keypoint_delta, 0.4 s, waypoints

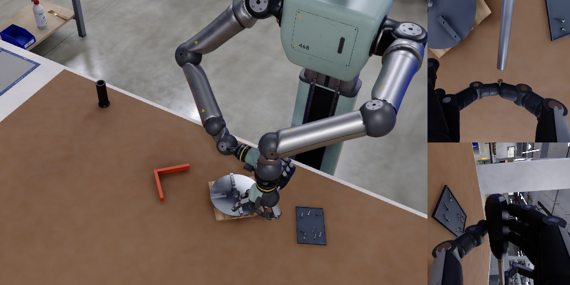R 272 1341 1119, 83 0 -55, 0 -100 1, 23, tips 0 -22 145, 23 19 146, 0 19 146, -23 18 146. L 181 1347 953, 0 100 0, 86 0 -51, 0, tips 0 9 129, 23 -84 142, 0 -5 130, -23 -85 142. Base. Camera 1477, 2 73 68, 100 -2 0

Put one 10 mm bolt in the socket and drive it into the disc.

R500499500500486500500516500t500527488i500484494m500487495r500487496 L507499513505500497497500502t500498499i500500500m500504498r500500500 B500500500
